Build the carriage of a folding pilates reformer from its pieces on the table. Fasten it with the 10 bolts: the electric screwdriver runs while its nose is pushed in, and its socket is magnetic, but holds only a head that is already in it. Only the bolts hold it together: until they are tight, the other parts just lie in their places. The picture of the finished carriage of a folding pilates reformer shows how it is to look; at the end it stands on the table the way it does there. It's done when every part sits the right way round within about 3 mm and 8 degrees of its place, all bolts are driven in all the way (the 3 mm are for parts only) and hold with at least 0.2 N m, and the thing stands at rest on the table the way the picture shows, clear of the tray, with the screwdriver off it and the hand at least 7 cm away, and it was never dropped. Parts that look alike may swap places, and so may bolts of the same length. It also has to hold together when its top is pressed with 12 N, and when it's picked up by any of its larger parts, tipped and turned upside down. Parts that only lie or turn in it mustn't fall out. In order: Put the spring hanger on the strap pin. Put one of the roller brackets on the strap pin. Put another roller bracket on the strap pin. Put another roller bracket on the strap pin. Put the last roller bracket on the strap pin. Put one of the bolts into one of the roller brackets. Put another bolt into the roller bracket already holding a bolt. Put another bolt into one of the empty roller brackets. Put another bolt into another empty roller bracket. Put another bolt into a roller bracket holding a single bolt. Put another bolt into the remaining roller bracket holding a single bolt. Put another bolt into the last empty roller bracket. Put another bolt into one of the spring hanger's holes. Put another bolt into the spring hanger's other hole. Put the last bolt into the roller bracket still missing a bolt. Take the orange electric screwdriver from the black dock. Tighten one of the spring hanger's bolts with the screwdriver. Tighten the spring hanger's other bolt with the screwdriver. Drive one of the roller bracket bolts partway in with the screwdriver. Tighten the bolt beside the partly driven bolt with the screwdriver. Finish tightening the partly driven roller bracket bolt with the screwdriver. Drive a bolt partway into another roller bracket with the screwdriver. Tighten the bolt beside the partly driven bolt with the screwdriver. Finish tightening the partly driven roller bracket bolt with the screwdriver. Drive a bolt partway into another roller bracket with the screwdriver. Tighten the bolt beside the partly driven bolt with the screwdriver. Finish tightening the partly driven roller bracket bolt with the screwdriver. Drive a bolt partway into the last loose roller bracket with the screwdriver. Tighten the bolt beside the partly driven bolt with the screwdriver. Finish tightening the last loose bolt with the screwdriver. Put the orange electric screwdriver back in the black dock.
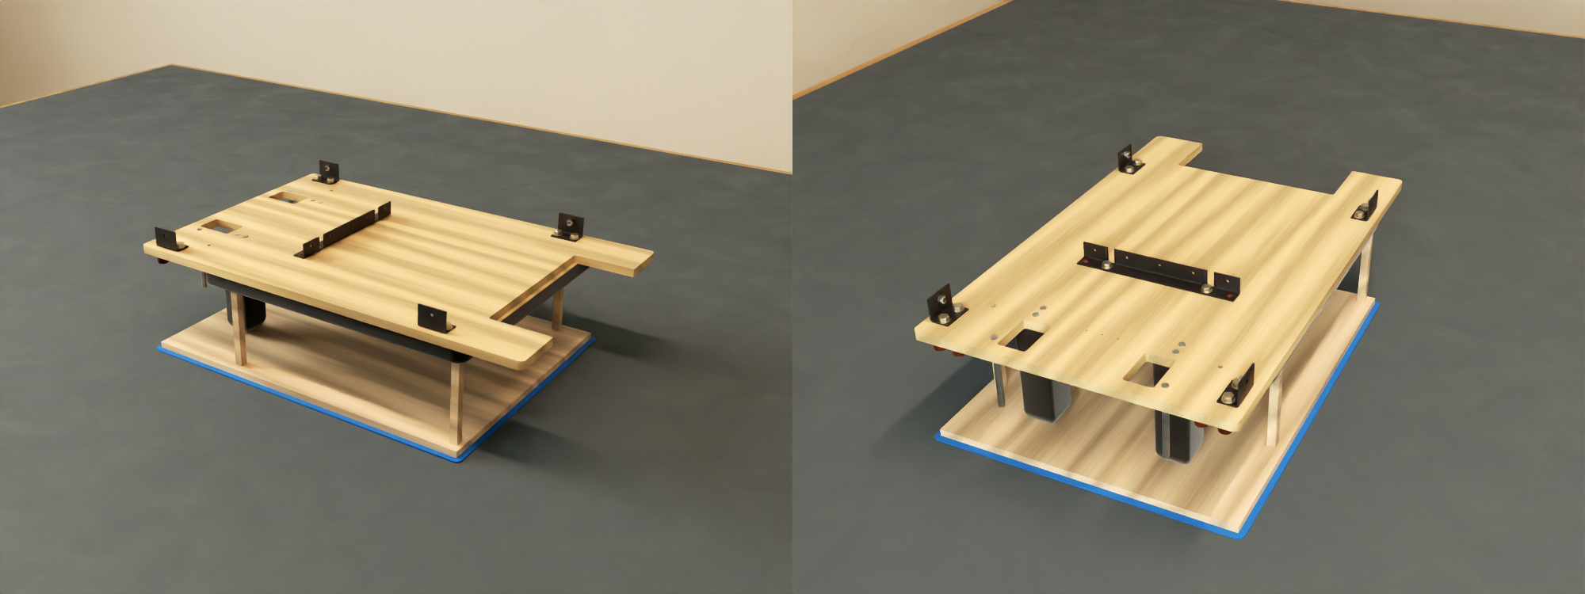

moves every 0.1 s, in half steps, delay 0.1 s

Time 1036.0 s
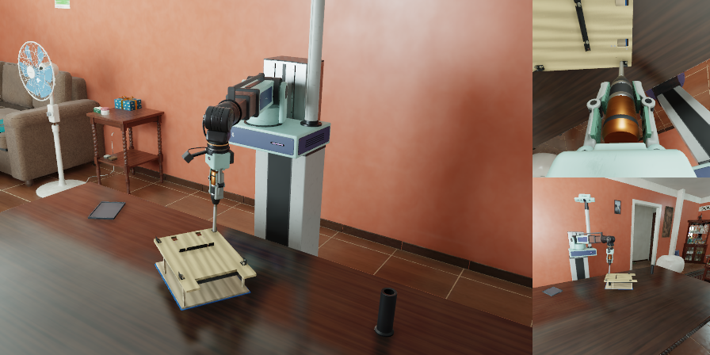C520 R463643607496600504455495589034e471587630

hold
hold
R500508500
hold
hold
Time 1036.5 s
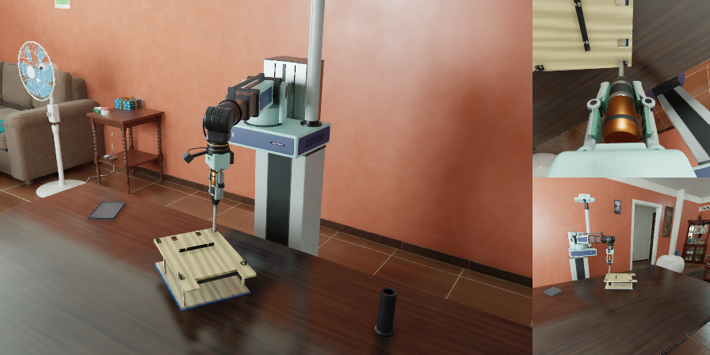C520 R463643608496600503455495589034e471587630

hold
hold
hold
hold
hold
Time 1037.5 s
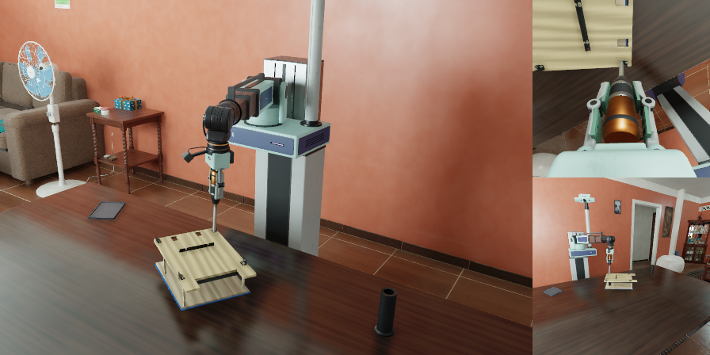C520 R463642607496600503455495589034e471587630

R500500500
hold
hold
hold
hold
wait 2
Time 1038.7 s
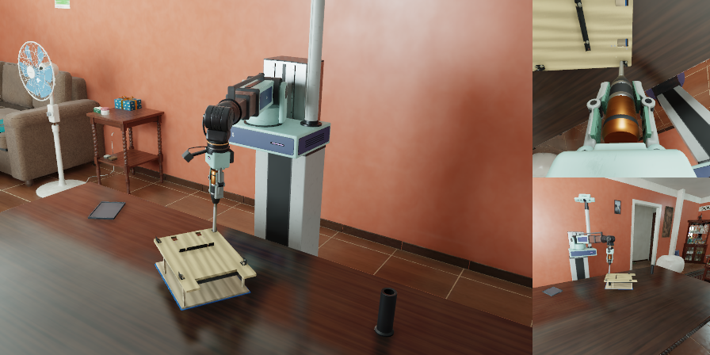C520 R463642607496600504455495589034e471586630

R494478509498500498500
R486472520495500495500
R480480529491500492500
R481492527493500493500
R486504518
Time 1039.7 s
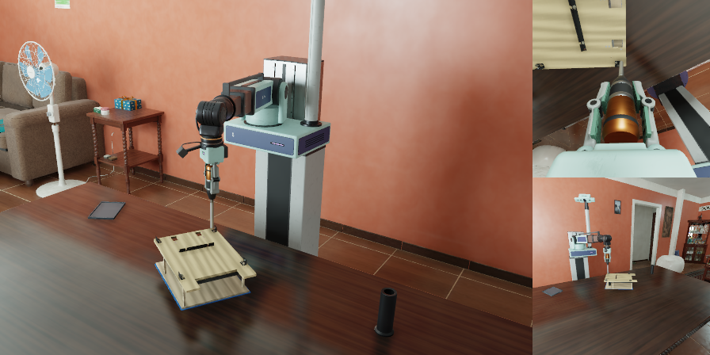C520 R459641612500600500455501589034e466585636

hold
hold
hold
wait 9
R502500500500500498500
R502500498
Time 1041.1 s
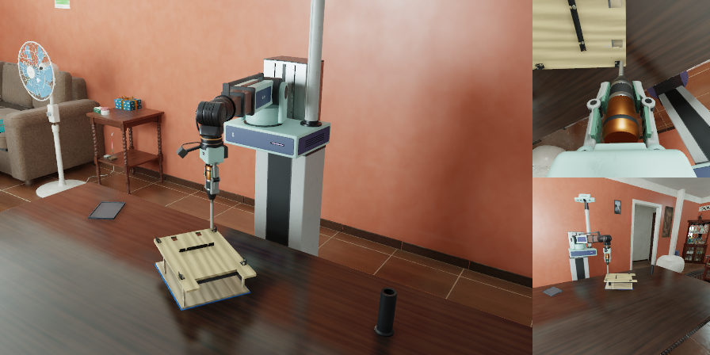C520 R459641612501600500455501589034e466585636

hold
hold
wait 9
R500500500
R500502500
R500504500
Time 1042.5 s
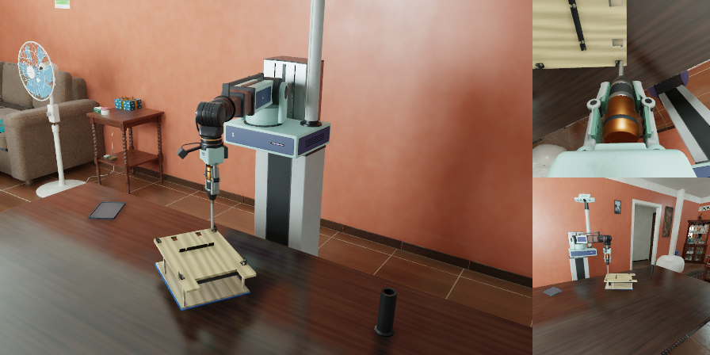C520 R459641612501600500455501589034e466585636

R500504500
R500504500
R500504500
R500506500
hold
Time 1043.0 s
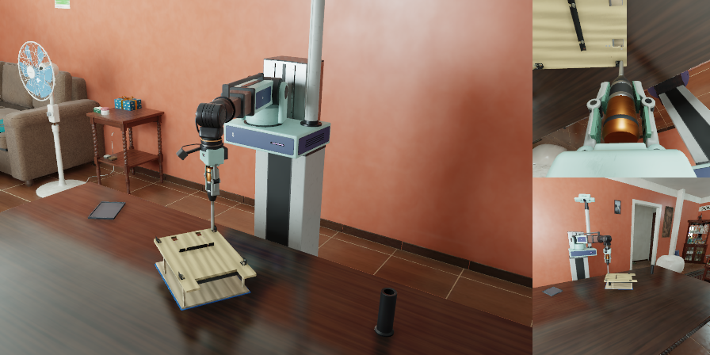C520 R459642612501600500455501589034e466586636

R500508500
hold
hold
hold
hold
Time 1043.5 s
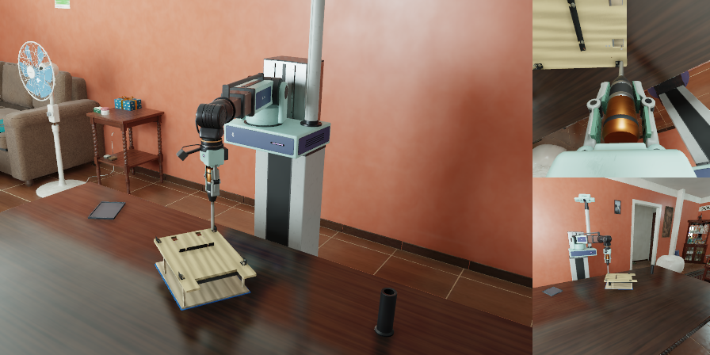C520 R459642612501600500455501589034e466586636

R500506500
hold
hold
R500506500
hold
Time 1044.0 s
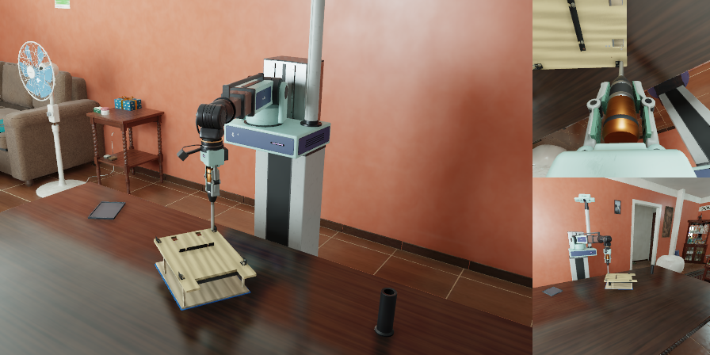C520 R460642612501600500455501589034e466587636

hold
R500506500
hold
R500508500
hold
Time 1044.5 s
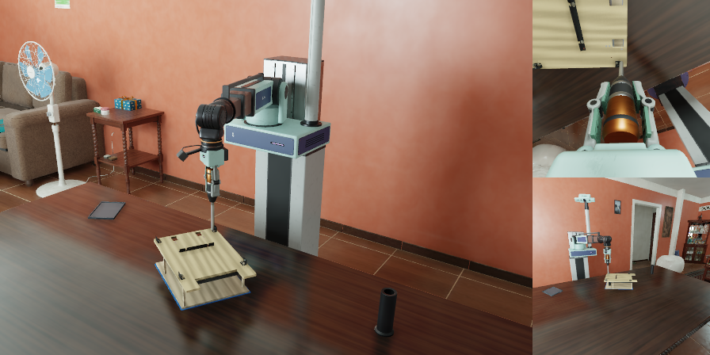C520 R459643612501600500454501589034e466587636

hold
hold
R500508500
hold
hold
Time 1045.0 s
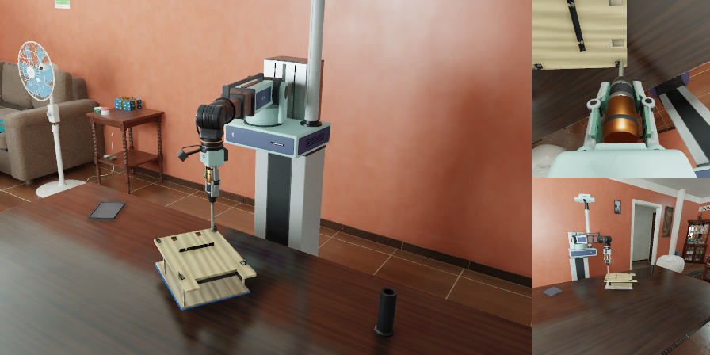C520 R459643612501600499455501589034e466587636

hold
hold
hold
hold
R500504500
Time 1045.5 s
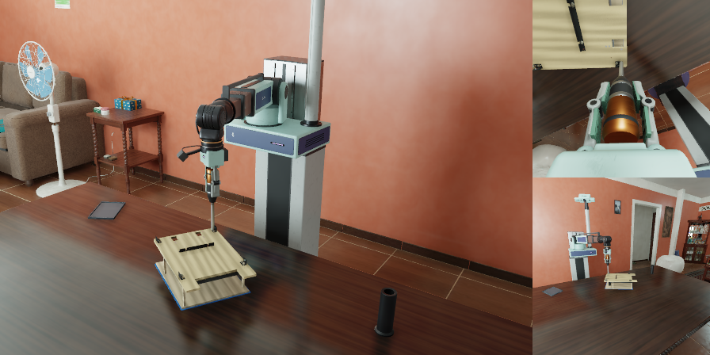C520 R459643612501600499455501589034e466587636

R500498500
R500494500
hold
hold
R500500500
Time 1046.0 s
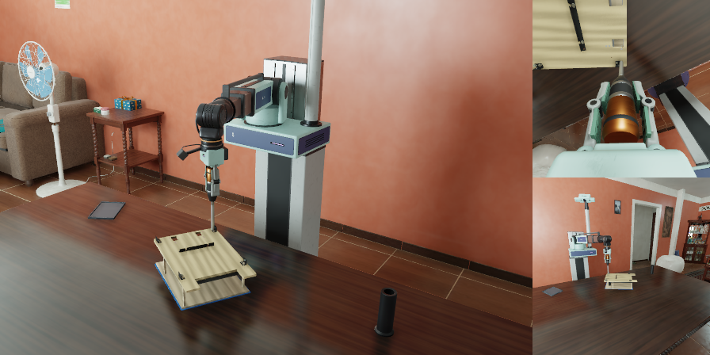C520 R459642612501600500455501589034e466586636

hold
hold
hold
hold
hold
hold
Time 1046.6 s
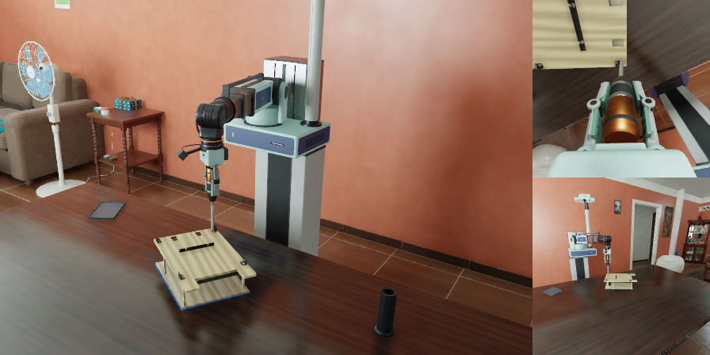C520 R459642612501600500455501589034e466586636

hold
hold
hold
hold
hold
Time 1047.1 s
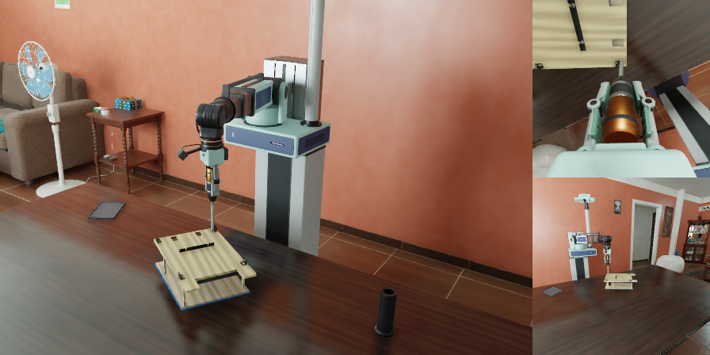C520 R459642612501600500455501589034e466586636

hold
hold
hold
hold
hold
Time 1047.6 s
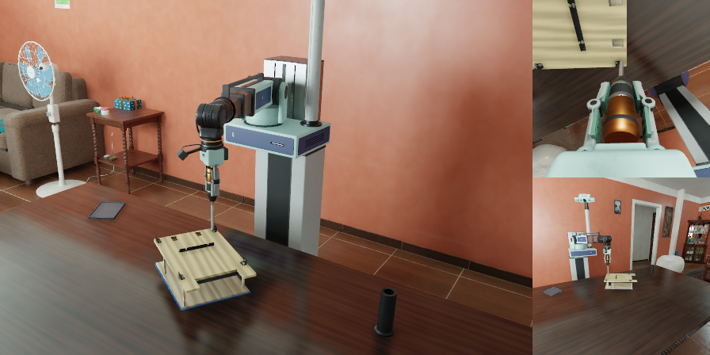C520 R459642612501600500455501589034e466586636

hold
hold
hold
hold
hold
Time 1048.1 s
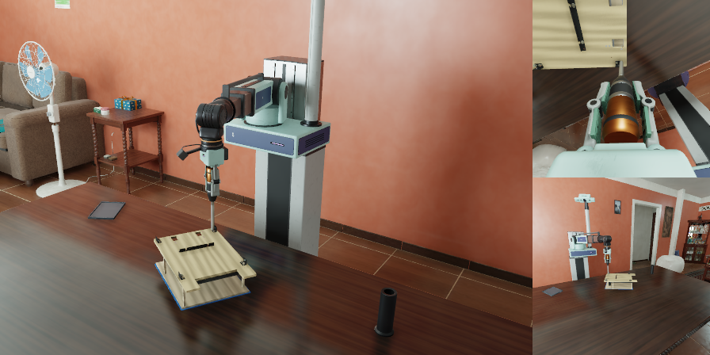C520 R459642612501600500455501589034e466586636

hold
hold
hold
hold
hold
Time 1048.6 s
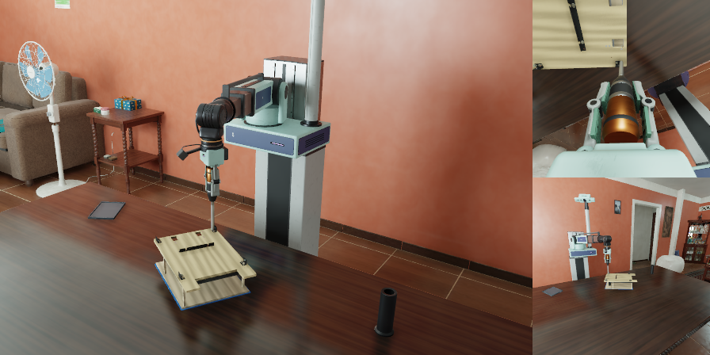C520 R459642612501600500455501589034e466586636

hold
hold
hold
hold
hold
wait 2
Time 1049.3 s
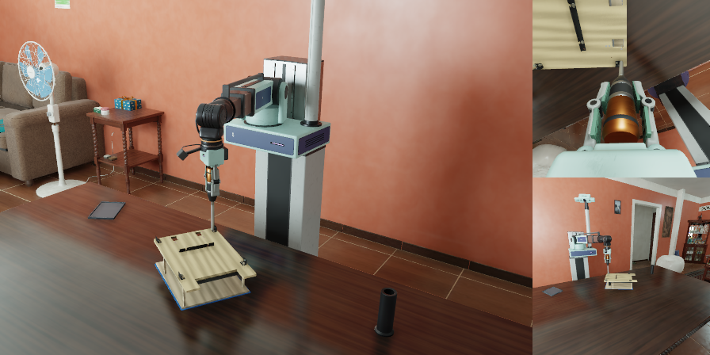C520 R459642612501600500455501589034e466586636

hold
hold
hold
hold
hold
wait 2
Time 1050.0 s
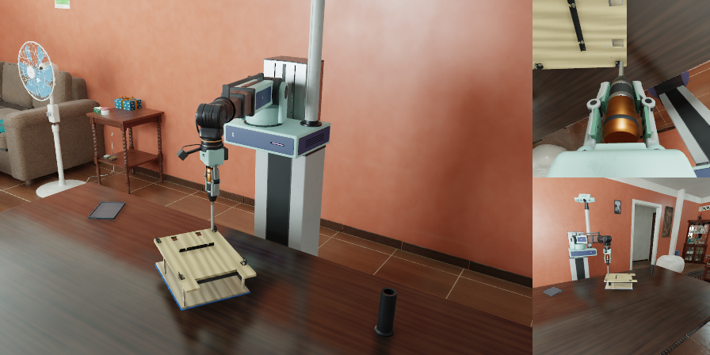C520 R459642612501600500455501589034e466586636

hold
hold
hold
hold
hold
hold
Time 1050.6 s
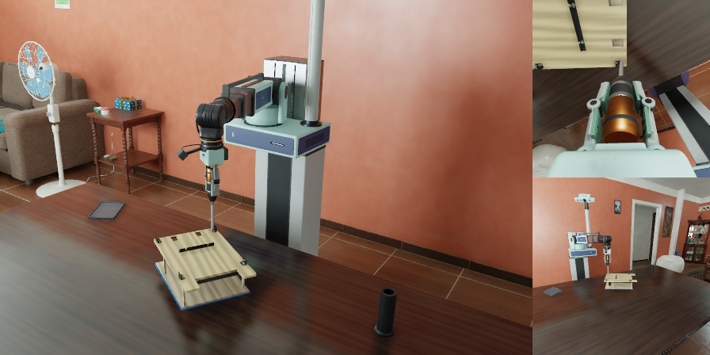C520 R459642612501600500455501589034e466586636

hold
hold
hold
hold
hold
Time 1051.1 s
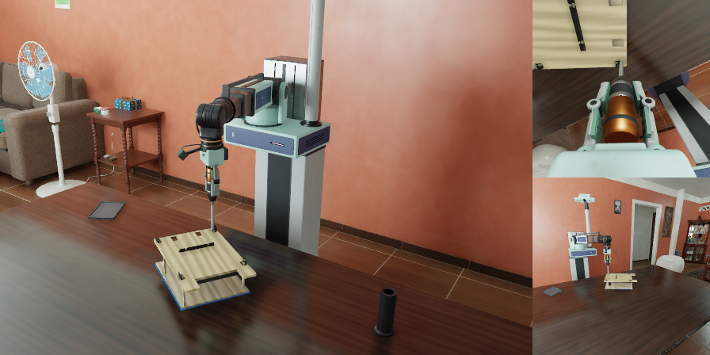C520 R459642612501600500455501589034e466586636

hold
hold
hold
hold
hold
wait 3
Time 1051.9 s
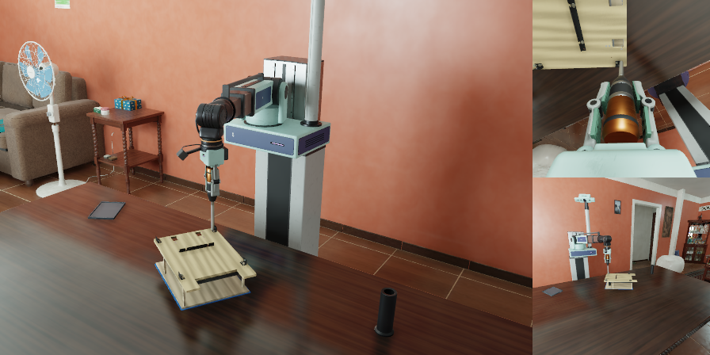C520 R459642612501600500455501589034e466586636

hold
hold
hold
hold
hold
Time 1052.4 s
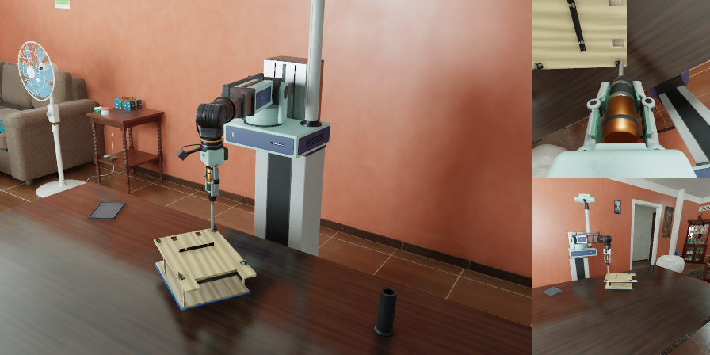C520 R459642612501600500455501589034e466586636

hold
hold
hold
hold
hold
hold
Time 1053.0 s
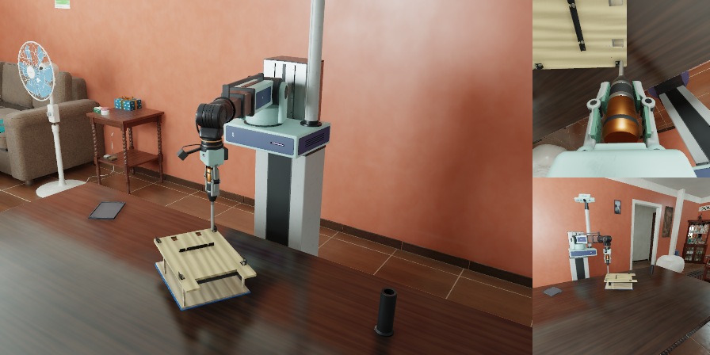C520 R459642612501600500455501589034e466586636

R498498500
R498492500
R499484496
R502472488500500498500
R510458471500500498500
R516456450501500494500
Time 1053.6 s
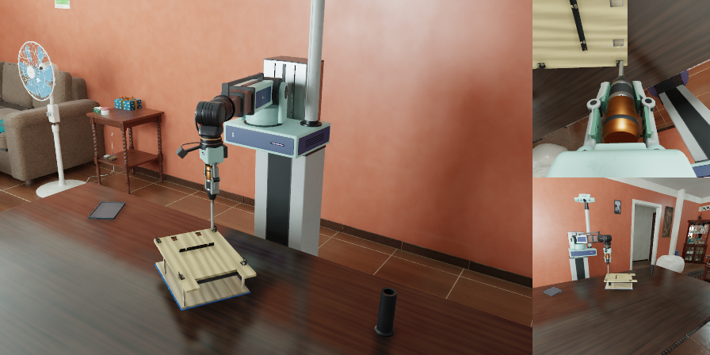C520 R460639610502600500455501589034e466583634

R525458423503500493500
R529464402504500491500
R534470386504500489500
R537474381504500489500
R539478379504500489500
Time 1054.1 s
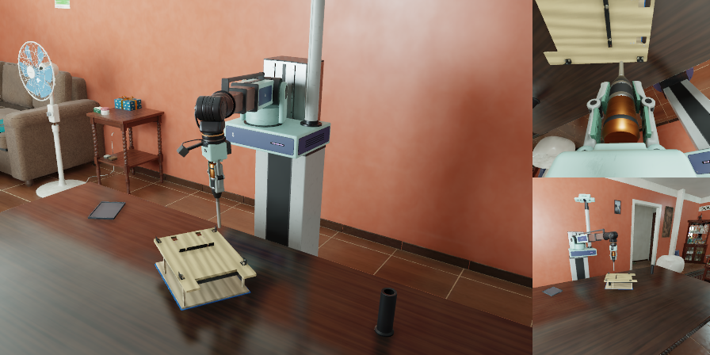C520 R466632591508600503455501589034e467577614

R539482381504502489500
R535486380504502489500
R534492384504500489500
R531502392504500489500
R528508408504500491500
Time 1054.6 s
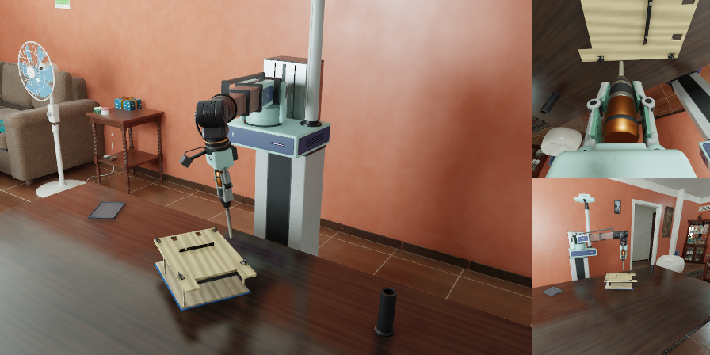C520 R473630568516599506455501589034e470576589

R521512431501500492500
R515510454501500494500
R508506477
hold
hold
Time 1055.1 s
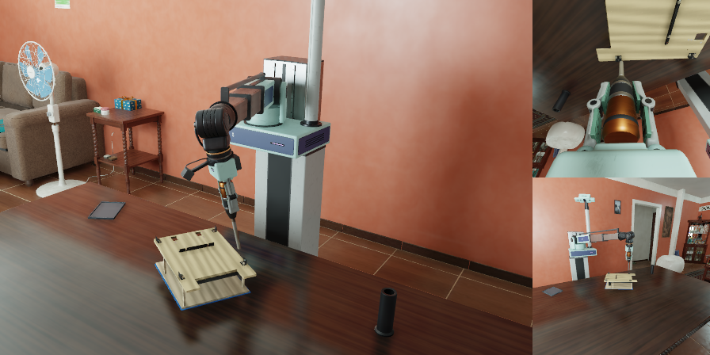C520 R476632559520598508455502590034e470578579

hold
hold
hold
R500498500
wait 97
R500502498502500500500
R501510492504500499500
R505522487508498500500
R505534483512498500500
R505540483512498500500
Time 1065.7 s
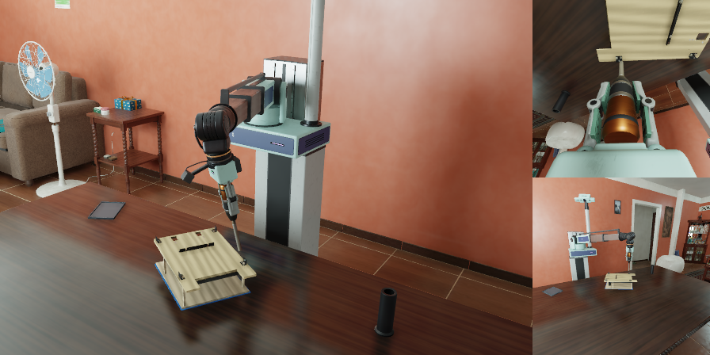C520 R477634557520597510455500589034e471581575

R504538489510498500500
R503530496
R502518500
R502510502
hold
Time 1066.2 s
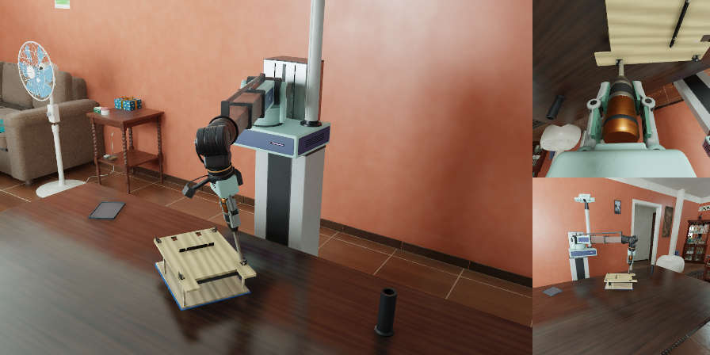C520 R478641556520597516454495589034e471586571

hold
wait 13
R500498500500500502500
hold
R502498500
hold
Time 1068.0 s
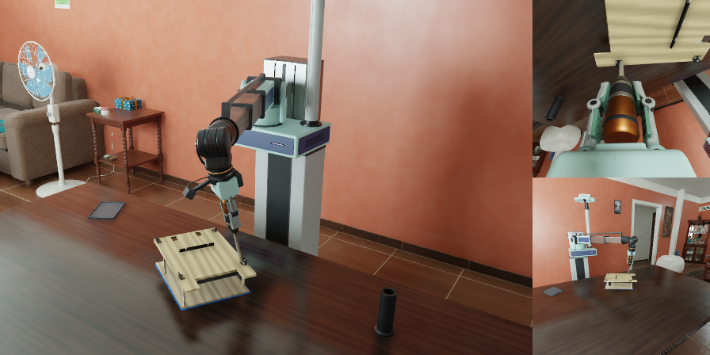C520 R478641556519597516454495589034e472587571

hold
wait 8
R500500500
R500502500
R500506500
R500508500500500498500
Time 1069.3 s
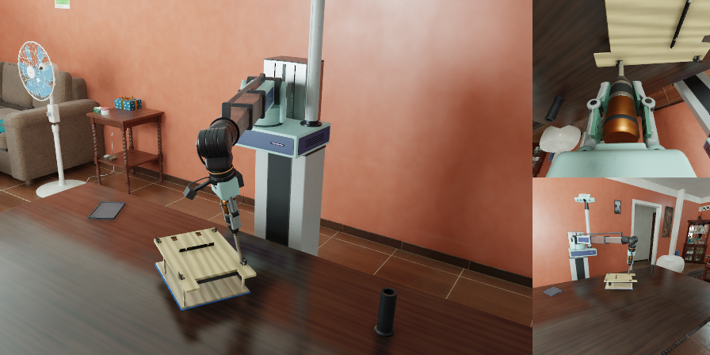C520 R478642556519597516454495589034e472587571

R500510502
hold
hold
hold
hold
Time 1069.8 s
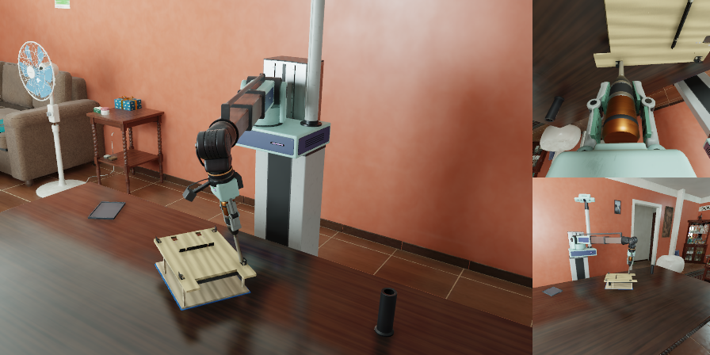C520 R478643556520597516454495589034e471588571

R500502500
R498498500
hold
hold
hold
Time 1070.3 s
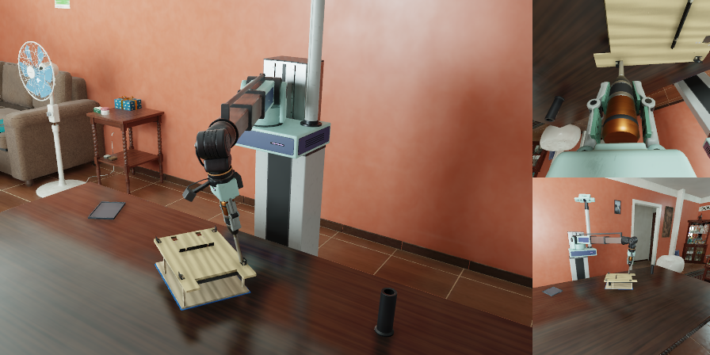C520 R478642556520597516454495589034e471588571

hold
hold
hold
hold
hold
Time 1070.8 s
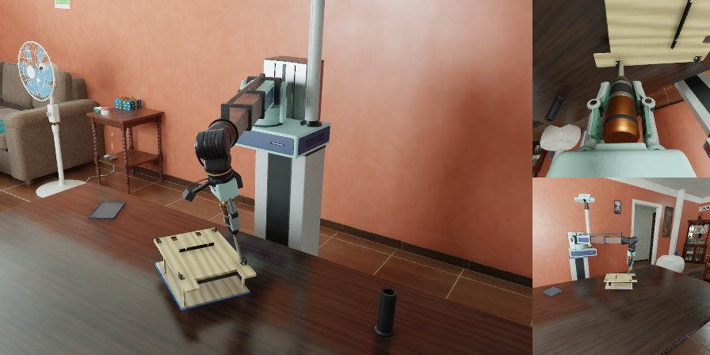C520 R478642556520597516454495589034e471588571

R502500502500500502500
R503498505497500504500
R509498508495500507500
R514496511492500511500
R519494516487500516500
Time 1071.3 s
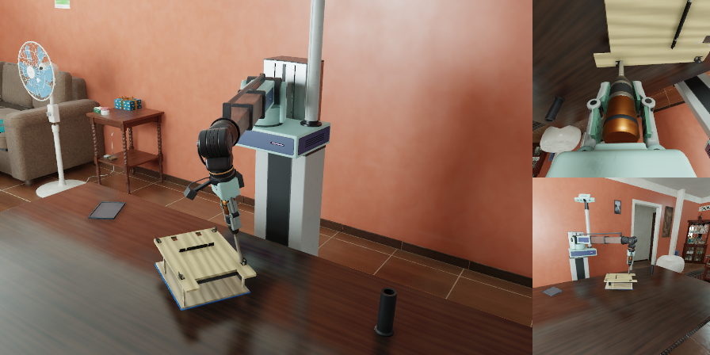C520 R479642557517598513454496589034e473587574

R525494521484500521500
R526494521482500521500
R525496521484500519500
R519496516487500516500
R514498511491500513500
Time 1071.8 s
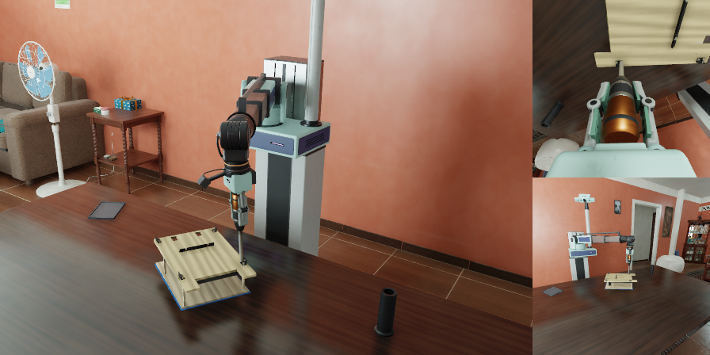C520 R483641560505600503455500589034e482585582

R509498506495500507500
hold
hold
hold
hold
hold
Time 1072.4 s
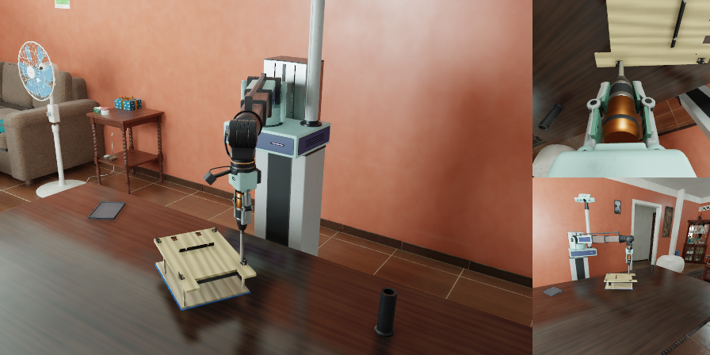C520 R484641561501600500455501589034e487585586

hold
hold
hold
R500502500
hold
R500504500
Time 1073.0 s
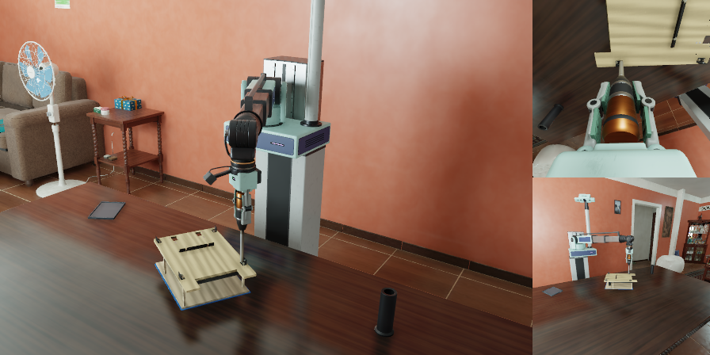C520 R485641561501600500455501589034e487585586

R500506500
R500508500
R500508500
R500508500
hold
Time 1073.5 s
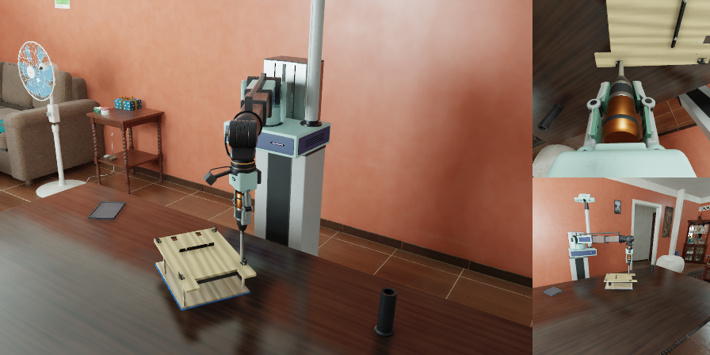C520 R484642562501600500455501589034e487586586

hold
R500508500
hold
hold
hold
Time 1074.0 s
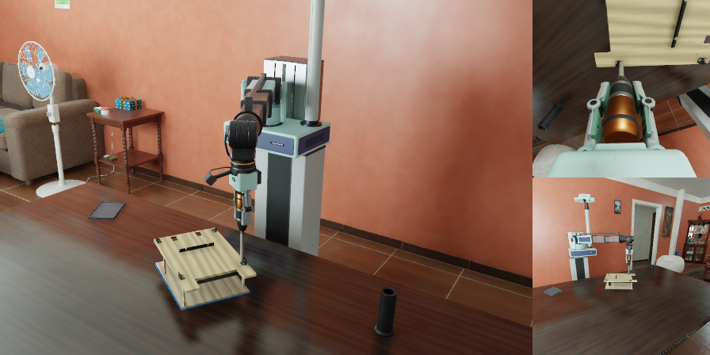C520 R485642562501600500455501589034e487586586

hold
hold
hold
hold
hold
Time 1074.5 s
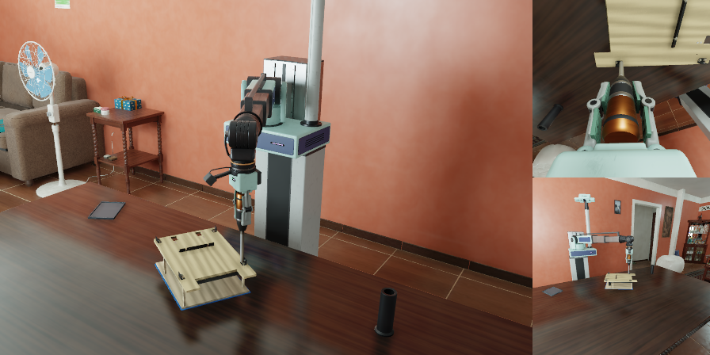C520 R485642562501600500455501589034e487586586

hold
R500502500
R500498500
hold
hold
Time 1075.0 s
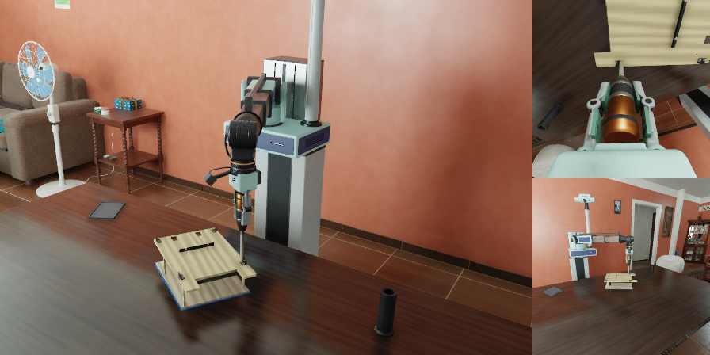C520 R485642562501600500455501589034e487586586

hold
hold
hold
hold
hold
